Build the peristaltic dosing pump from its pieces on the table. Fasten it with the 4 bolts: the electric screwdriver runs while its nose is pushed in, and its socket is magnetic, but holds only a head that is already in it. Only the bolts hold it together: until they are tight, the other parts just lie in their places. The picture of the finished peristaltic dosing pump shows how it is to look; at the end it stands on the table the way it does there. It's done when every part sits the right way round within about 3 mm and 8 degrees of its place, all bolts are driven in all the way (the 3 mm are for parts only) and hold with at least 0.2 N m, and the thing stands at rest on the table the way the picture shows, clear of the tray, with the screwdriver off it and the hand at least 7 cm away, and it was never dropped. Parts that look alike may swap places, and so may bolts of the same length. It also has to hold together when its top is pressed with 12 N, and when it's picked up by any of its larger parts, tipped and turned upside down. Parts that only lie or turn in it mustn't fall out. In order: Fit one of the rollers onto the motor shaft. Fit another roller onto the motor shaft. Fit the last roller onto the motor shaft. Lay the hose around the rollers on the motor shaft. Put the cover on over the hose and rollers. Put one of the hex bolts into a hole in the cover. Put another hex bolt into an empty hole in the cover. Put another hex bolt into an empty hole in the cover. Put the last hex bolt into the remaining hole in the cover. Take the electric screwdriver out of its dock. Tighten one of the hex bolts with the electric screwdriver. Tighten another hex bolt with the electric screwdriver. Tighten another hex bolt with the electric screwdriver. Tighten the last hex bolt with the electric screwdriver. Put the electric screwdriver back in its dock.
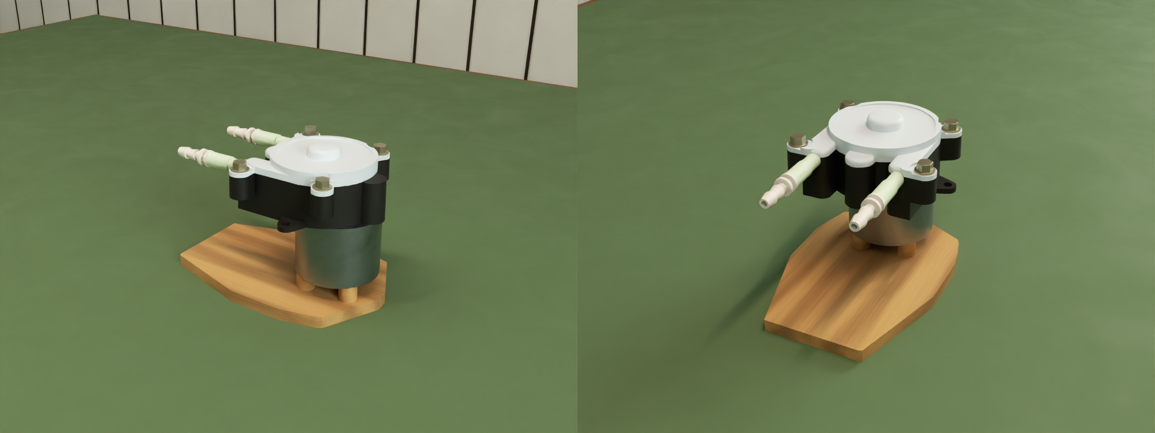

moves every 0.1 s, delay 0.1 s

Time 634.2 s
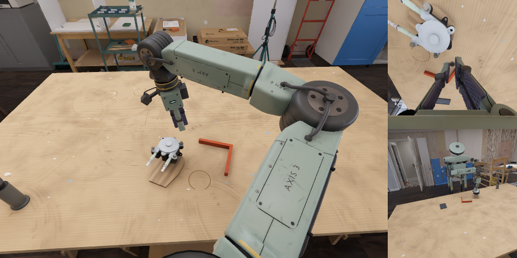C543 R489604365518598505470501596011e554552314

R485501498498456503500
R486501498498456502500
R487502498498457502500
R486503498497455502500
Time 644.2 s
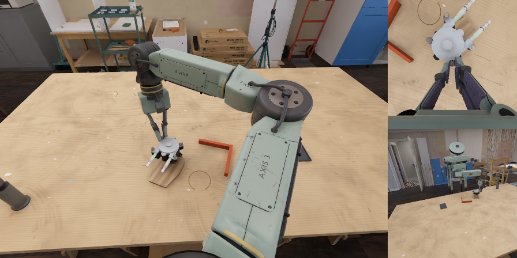C543 R473612363509598481409500459011e543558324

R500501501
hold
hold
hold
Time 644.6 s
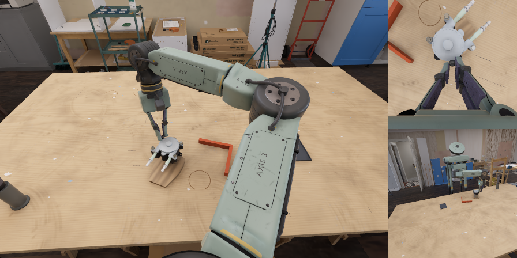C543 R473611363509597479409500459011e541557324

hold
R500500500
hold
R500500500500500500514
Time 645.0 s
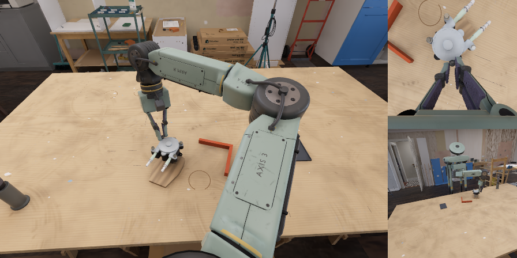C543 R473611363509597479409500459011e541557324

R500500500500500500508
hold
hold
hold
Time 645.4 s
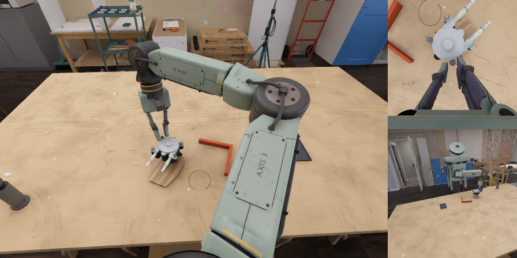C543 R473611363509597479409500459019e541557324

hold
hold
hold
hold
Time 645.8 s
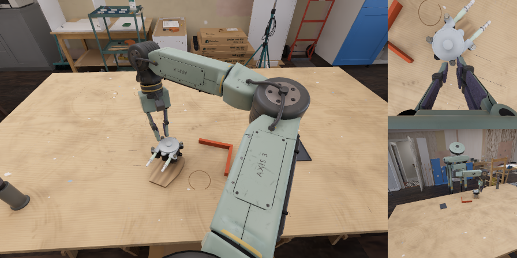C543 R473611363509597479409500459019e541557324

hold
hold
hold
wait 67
R500497500
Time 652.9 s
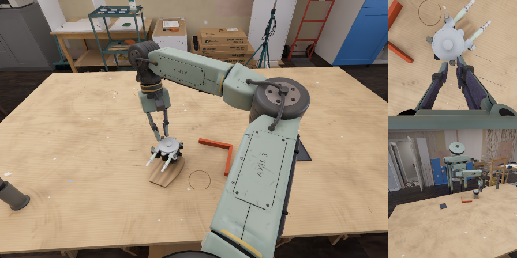C543 R473611363509597479409500459019e541557324

R499494500
R495489499
R490485496500500500540
R480481491501500500540
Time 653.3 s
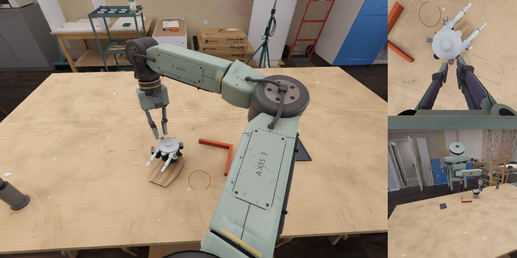C543 R472608363509597479409500459019e540556324

R471478487502500500539
R464478483502500501500
R461480482502500501500
R458481481502500501500
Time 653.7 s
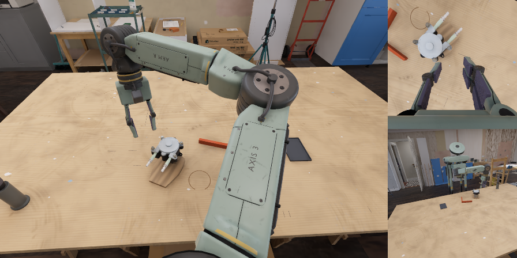C543 R459599357508598481409500459052e534551325

R457483481502500501500
R458485481502500502500
R457485480503500502500e471487503
R456485479503500502500
